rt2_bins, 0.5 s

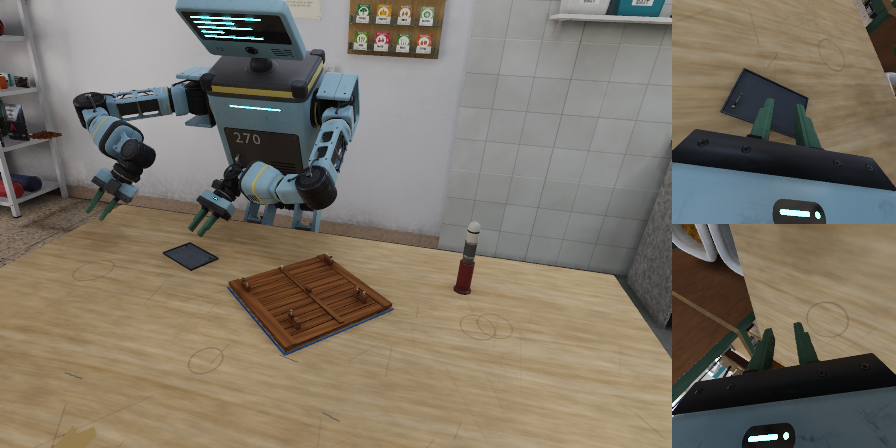R 492 -352 136, 46 -45 -77, -24 77 -59, 28. L 388 -99 75, 71 -35 -62, -30 -94 18, 28. Base. Camera 1441 574 646, -89 -20 -41, -24 97 4

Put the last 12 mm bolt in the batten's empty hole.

0 128 128 128 128 128 128 190 119 92 117 157 108 109 190 128 128 128
